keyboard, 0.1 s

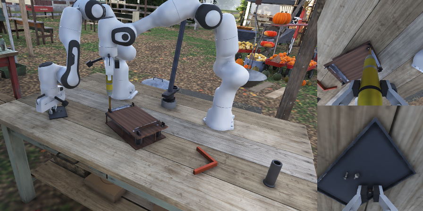R -577 631 1141, 0 100 0, -26 0 -97, 10. L -228 369 1079, 2 100 0, -25 1 97, 34. Camera 648, 3 43 90, 100 -8 0

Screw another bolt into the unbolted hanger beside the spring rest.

L> x34
